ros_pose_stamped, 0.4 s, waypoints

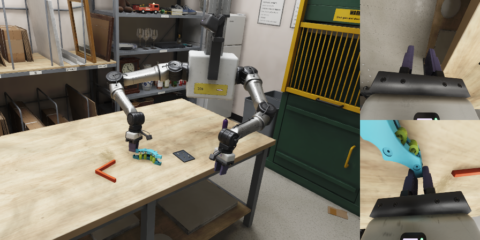R 434 -434 52, 14 -5 -99, 92 -37 15, 15. L 643 19 81, 9 -11 -99, -80 -59 -1, 27. Base. Camera 1827 -230 834, -92 3 -39, 0 100 7
right_pose: {position: {x: 0.4345, y: -0.4337, z: 0.0523}, orientation: {x: 0.826, y: 0.558, z: 0.046, w: 0.061}}
right_gripper: {position: 0.0148}
left_pose: {position: {x: 0.6435, y: 0.0189, z: 0.0808}, orientation: {x: 0.890, y: -0.450, z: 0.063, w: 0.027}}
left_gripper: {position: 0.0273}
base: {forward: 0.0000, left: 0.0000, turn_left: 0.000}

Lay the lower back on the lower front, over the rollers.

right_pose: {position: {x: 0.4391, y: -0.4349, z: 0.0479}, orientation: {x: 0.829, y: 0.560, z: 0.002, w: 0.003}}
right_gripper: {position: 0.0003}
left_pose: {position: {x: 0.6438, y: 0.0190, z: 0.0812}, orientation: {x: 0.890, y: -0.450, z: 0.063, w: 0.027}}
